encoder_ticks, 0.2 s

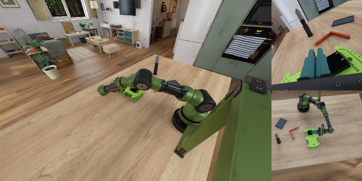R joints -39 66 -20 64 -90 128 -81, 457 51 118, -13 -97 -18, -96 17 -24, 6. Camera 37 439 553, 50 -54 -67, -73 -68 0
1605,2793,1823,2780,1021,3509,1123,6

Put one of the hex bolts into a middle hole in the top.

1565,2828,1836,2723,1010,3483,1011,0
